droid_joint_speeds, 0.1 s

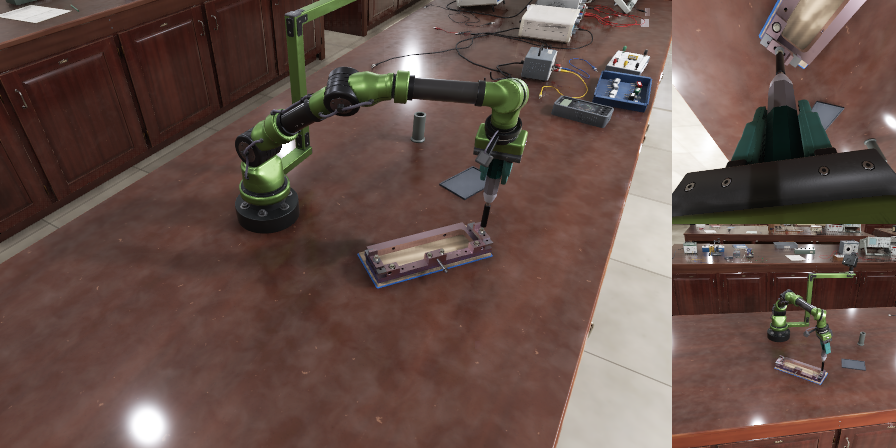R joints 3 48 34 49 -41 101 -108, 534 166 971, -3 27 -96, -99 -13 -1, 34. Camera 727 -774 1572, -42 65 -63, 85 53 -2

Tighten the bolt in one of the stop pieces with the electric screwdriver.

[-0.02, 0.03, 0.00, 0.00, 0.01, -0.05, 0.03, 1.00]
